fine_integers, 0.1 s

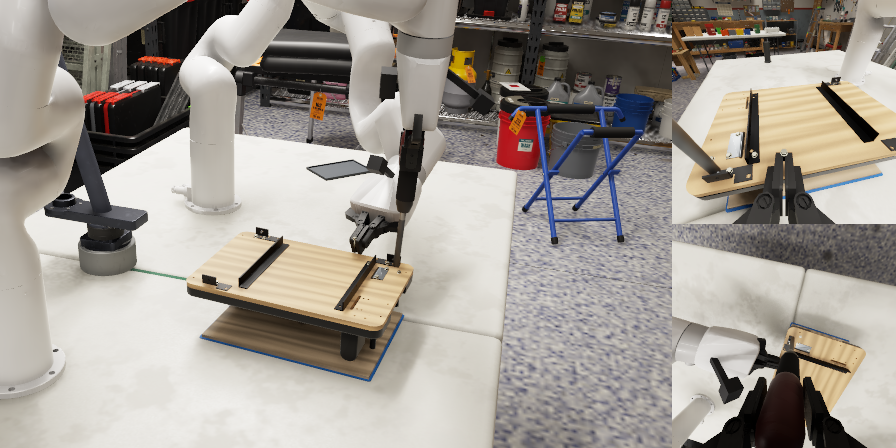R 536 -13 296, -4 13 -99, 21 -97 -13, 37. L 464 29 120, -24 -88 -40, -96 26 -1, 2. Camera 670 -1010 610, -22 89 -40, 96 26 5
53596,-1276,29628,-29926,-3197,406,3745,46359,2921,12006,12593,-16653,8365,191

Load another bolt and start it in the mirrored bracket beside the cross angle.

53743,-1560,29427,-29915,-2535,444,0,46087,2909,11491,12658,-16678,8250,0
